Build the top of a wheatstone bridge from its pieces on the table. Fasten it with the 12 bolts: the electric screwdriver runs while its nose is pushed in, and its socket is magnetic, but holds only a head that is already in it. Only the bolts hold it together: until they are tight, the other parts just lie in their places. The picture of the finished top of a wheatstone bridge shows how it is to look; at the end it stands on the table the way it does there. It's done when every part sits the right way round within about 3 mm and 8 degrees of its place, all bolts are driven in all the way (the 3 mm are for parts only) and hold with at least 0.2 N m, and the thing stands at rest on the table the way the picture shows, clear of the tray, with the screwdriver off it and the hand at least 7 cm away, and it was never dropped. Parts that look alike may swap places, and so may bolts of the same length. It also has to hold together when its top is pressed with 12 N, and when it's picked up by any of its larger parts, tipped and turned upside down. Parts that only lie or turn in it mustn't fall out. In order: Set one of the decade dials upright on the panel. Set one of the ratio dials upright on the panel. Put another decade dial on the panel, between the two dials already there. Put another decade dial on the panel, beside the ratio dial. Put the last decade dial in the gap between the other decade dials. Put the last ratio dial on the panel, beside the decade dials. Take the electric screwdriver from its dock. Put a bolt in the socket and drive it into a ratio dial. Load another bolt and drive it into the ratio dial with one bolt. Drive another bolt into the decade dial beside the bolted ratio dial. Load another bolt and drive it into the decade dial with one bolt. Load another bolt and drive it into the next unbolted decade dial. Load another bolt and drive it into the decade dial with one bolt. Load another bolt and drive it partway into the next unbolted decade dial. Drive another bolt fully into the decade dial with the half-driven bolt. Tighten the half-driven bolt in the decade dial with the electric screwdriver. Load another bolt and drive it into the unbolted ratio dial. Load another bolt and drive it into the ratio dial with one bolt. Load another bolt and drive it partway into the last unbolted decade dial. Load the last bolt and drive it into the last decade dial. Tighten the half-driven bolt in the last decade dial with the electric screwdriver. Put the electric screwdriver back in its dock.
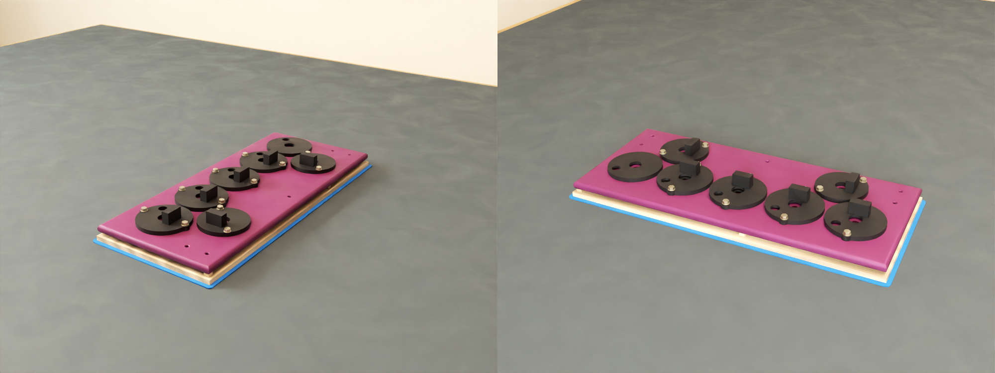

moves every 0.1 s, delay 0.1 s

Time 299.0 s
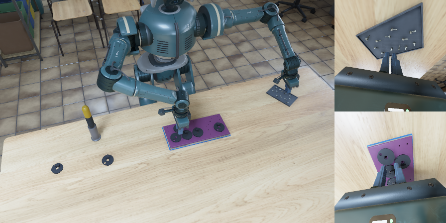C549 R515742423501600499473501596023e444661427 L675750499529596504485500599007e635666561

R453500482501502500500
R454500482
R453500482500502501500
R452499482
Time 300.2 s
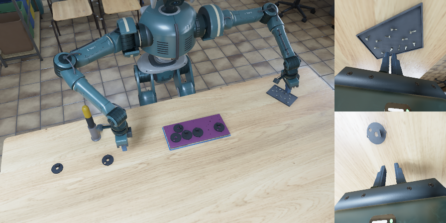C549 R451742400501600500481501598023e399662447 L675750499529596504485500599007e635667561

R464508489500501500500
R474506491
R485503494
R493502497
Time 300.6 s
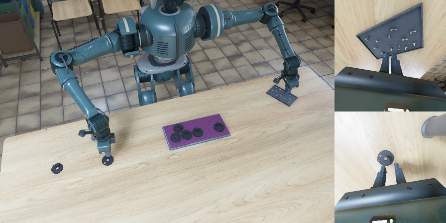C549 R435745395501600500482501598023e394664452 L675750499529596504485500599007e635667561

hold
hold
hold
hold
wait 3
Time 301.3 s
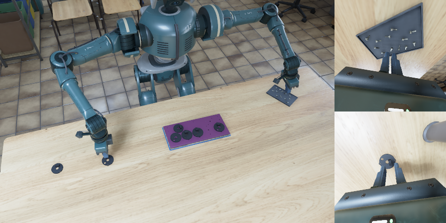C549 R434746395501600499482501598023e394664452 L675750499529596504485500599007e635667561

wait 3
Re502494498
Re504488497
R500500499e505486496
Re506487496
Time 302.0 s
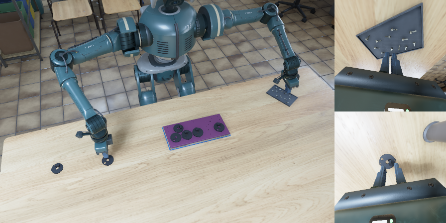C549 R434746395501600499482501598023e394662452 L675751499529596504485500599007e635667561

Re507485496
Re507486496
hold
hold
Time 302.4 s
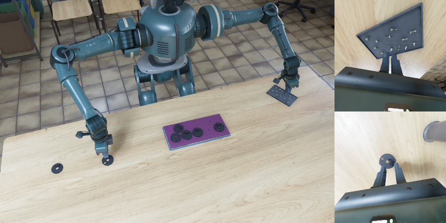C549 R434745394501600499482501598023e397656450 L675750499529596504485500599007e635667561

hold
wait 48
R500503500
R500507500
R501512500e501509498
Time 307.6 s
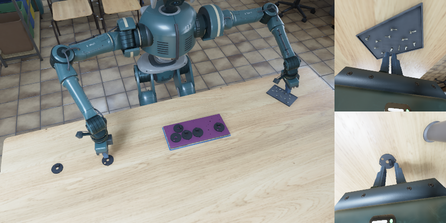C549 R434746394501600499482501598023e398655450 L675750499529596504485500599007e635667561

R501515500e500513497
R500514500500500501500
R500511500e501508498
R500509500
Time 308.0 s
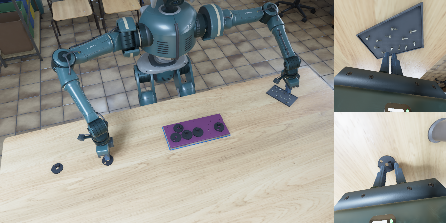C549 R434752394500600499482501598023e398659448 L675750499529596504485500599007e635667561

R499505500
hold
hold
R500500500500500500476
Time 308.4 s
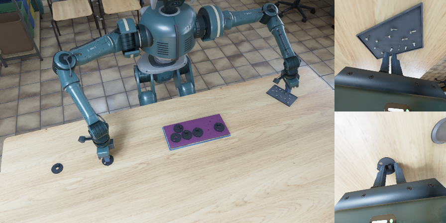C549 R434754394500600499482501598023e398661448 L675750499529596504485500599007e635668561

hold
hold
hold
hold
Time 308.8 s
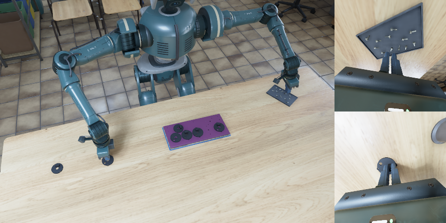C549 R434754394500600499482501598007e398661448 L675750499529596504485500599007e635668561

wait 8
R500500500500500500517
hold
hold
hold
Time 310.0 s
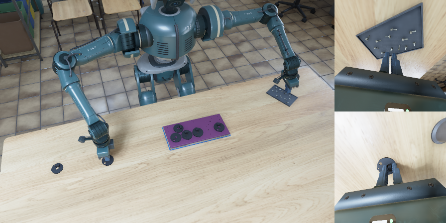C549 R434754394500600499482501598018e398661448 L675750499529596504485500599007e635668561

hold
R500499500e497504502
R500496500
R499492500e495503505
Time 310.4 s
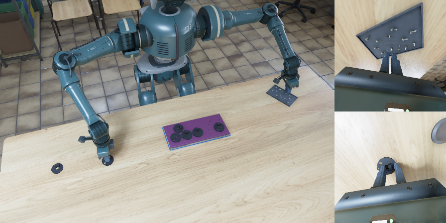C549 R434754394500600499482501598023e398662448 L675750499529596504485500599007e635667561

R499487499
R499484500e492504507
R499483500
R499488500e495504505
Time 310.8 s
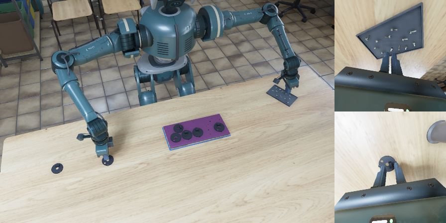C549 R433749394500600499482501598023e395663451 L675750499529596504485500599007e635667561

R501492499
R500495500
hold
hold
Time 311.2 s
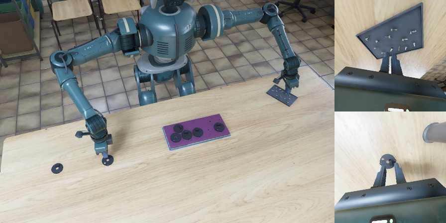C549 R433745394500600499482501598023e394664452 L675750499529596504485500599007e635667561

hold
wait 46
R500502500
R501507501
R501512501
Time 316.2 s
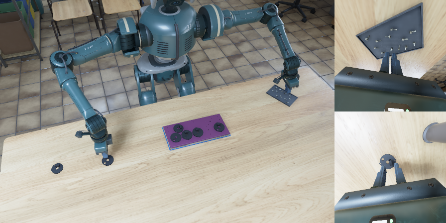C549 R433745394500600499482501598023e394664452 L675750499529596504485500599007e635667561

R501516500
R501518500
R500516500
R500512501
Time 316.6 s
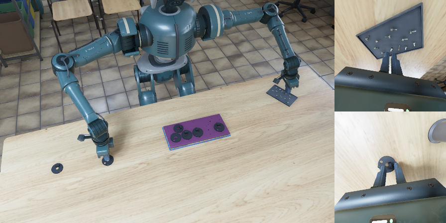C549 R434752394500600500482500598023e395666451 L675750499529596504485500599007e635667561

R500507500
hold
R500501500
R500500500500500500476
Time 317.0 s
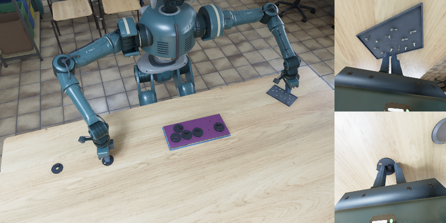C549 R434755394500600499482501598023e396667450 L675750499529596504485500599007e635667561

hold
hold
hold
hold
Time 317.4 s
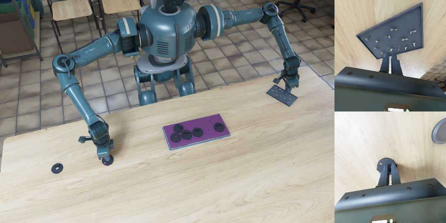C549 R434755394500600499482501598007e396667450 L675750499529596504485500599007e635667561

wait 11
R500498500
R499495500
R499489500
R500482501
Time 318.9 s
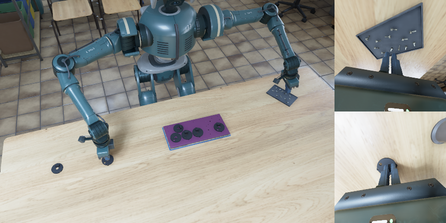C549 R433754394500600499482501598006e396667450 L675750499529596504485500599007e635667561

R506478503
R514479505
R525484508
R536490512501499500500
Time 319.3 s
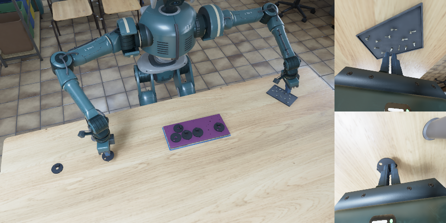C549 R436745396500600499482501598006e394665452 L675750499529596504485500599007e635667561

R544495514
R547500516500499499500e518494483
R547502517500499499500 Le500500500
R548501515500498500500e525496480
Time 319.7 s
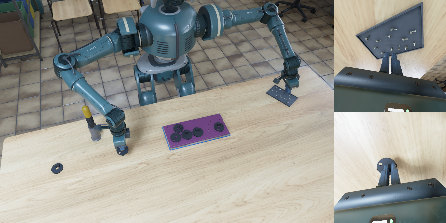C549 R454743402500600500481500598006e400663446 L675750499529596504485500599007e635666561

R548499515 Le500502501
R549498516e531494481
R548500518500499499500
R548498517500498499500
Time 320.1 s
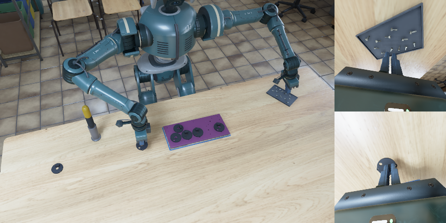C549 R476743409500600500479500598006e412661437 L675751499529596505485500599007e635668561

R547499517
R547499516500499500500
R548499515500499500500
R548500516500498500500e544499490
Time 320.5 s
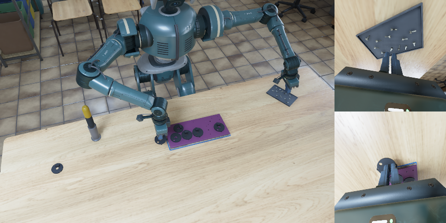C549 R497742416500600500477500597006e428661430 L675750499529596504485500599007e635668561

R548500517
R549499517500499499500
R549499516500499499500
R549499515
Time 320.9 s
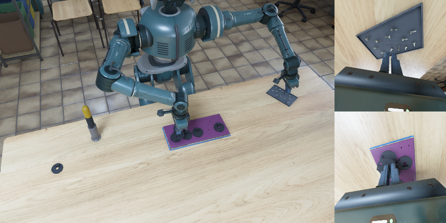C549 R518742423500600500475500597006e448661427 L675750499529596504485500599007e635668561

R549499516499498500500
R549499517
R546502517500499499500
R539506515500499499500e538506511
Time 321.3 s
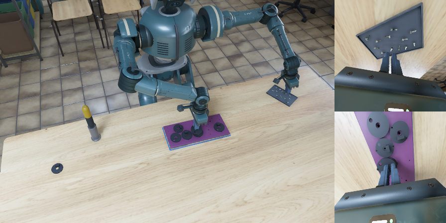C549 R540742430500600499473501596006e469664428 L675750499529596504485500599007e635668561

R529509510
R517511506
R508511503
R502508500
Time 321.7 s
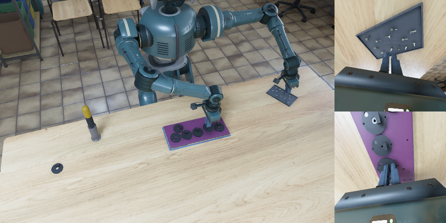C549 R553745435500600499472501596006e482667432 L675750499529596504485500599007e635668561

R500505500
hold
hold
hold
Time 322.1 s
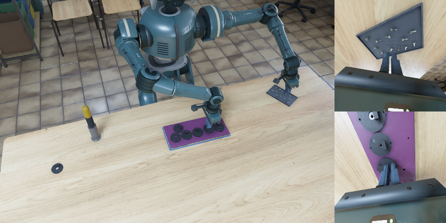C549 R554748435501600499472501596006e483669433 L675750499529596504485500599007e635668561

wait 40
R500501500
R499503499
R499504499
R500504500500500501500
R500504500
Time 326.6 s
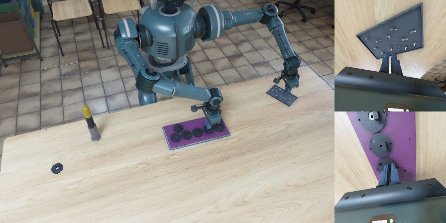C549 R554749435501600499472501596006e483669433 L675750499529596504485500599007e635668561

R500503501
R500502501
R500502500
R500503499
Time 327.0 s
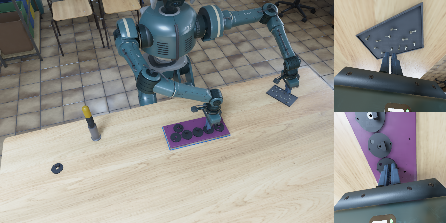C549 R554750435500600499472501596006e484670433 L675750499529596504485500599007e635668561

hold
hold
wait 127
R500501500500500500517
hold
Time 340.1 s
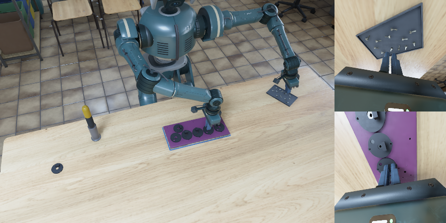C549 R554751435500600499472501596007e484670433 L675750499529596504485500599007e635668561

hold
hold
R500499501
R500495501
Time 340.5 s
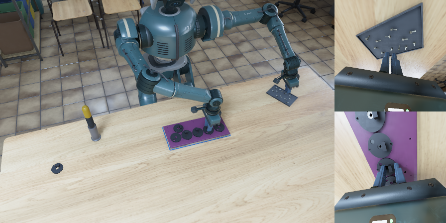C549 R554751435500600499472501596023e484670433 L675750499529596504485500599007e635668561

R499489500
R495483498
R487481495
R476483491500501500500
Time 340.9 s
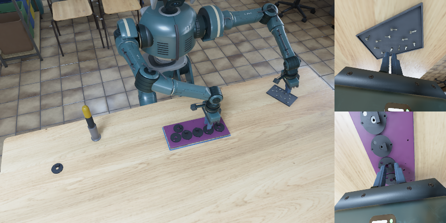C549 R552745435500600499472501596023e482668432 L675750499529596504485500599007e635668561

R466488485
R458495481500502500500
R453502480
R450505479501502500500
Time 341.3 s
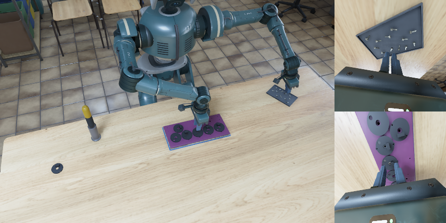C549 R536741428501600499475501597023e468663428 L675750499529596504485500599007e635668561

R450505479501503500500
R451503479500503501500e456495500
R451501479500502501500
R452501478500502500500
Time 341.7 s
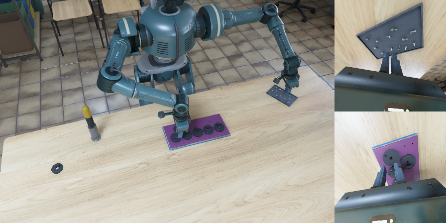C549 R514743419501600499478501598023e447662426 L675750499529596504485500599007e635667561

R452502477500502500500
R452500478500502500500
R451500478500502501500
R451501478500502501500e467498513
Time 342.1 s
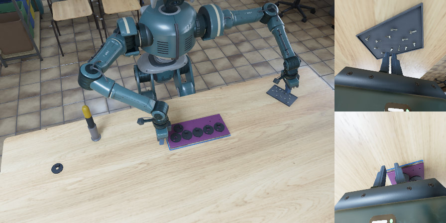C549 R493743409501600499481501598023e428662430 L675750499529596504485500599007e635667561

R452501479500503500500
R452500480500503500500
R452501480
R451501477500502500500
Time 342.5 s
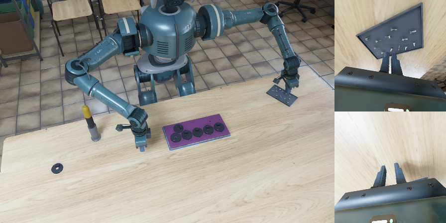C549 R471743400501600499485501599023e413662437 L675750499529596504485500599007e635667561

R450501476500503500500
R450501477
R450502479500502501500e486501511
R451501480500503501500
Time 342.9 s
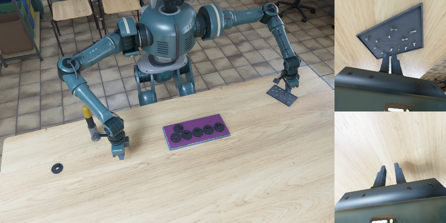C549 R449744390501600500488501599023e404664443 L675750499529596504485500599007e635667561

R451500480499503500500
R450500483499502500500
R449500489500502500500
R450499497500502500500
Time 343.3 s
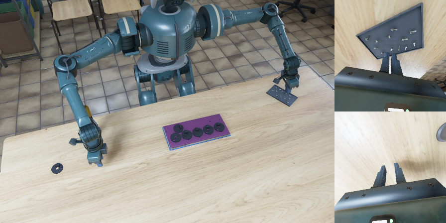C549 R427744382501600499492501600023e399665447 L675750499529596504485500599007e635667561

R450498503500502500500
R449497508500502501500
R449498509500502501500
R449499507500502500500
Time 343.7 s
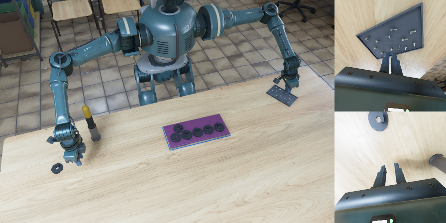C549 R404743384501600499495501600023e392667454 L675750499529596504485500599007e635667561

R451501504
R457505500
R465507497
R476505496
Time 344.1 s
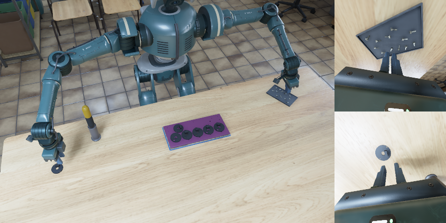C549 R384744386501600500496500600023e389668457 L675750499529596504485500599007e635667561

R485502497
hold
R498500499
hold
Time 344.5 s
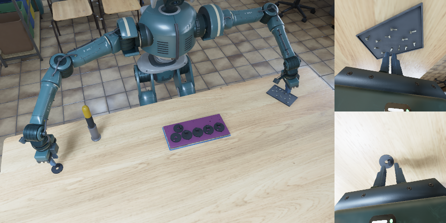C549 R379745385501600500496500600023e391670455 L675750499529596504485500599007e635667561

hold
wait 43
R500501500
R500505500e501498499
R500509500499500500500
